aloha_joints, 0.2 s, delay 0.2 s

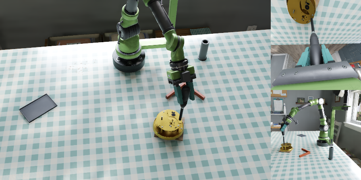R joints -26 10 -4 105 -14 35 0, 467 178 995, 55 16 -82, -28 96 0, 39. Camera 1229 -98 1974, -64 7 -76, 11 99 0
[-0.450, 0.174, -0.068, 1.825, -0.247, 0.616, 0.004, 0.41]

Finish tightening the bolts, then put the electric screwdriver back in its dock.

[-0.408, 0.222, -0.063, 1.795, -0.198, 0.592, -0.054, 0.31]
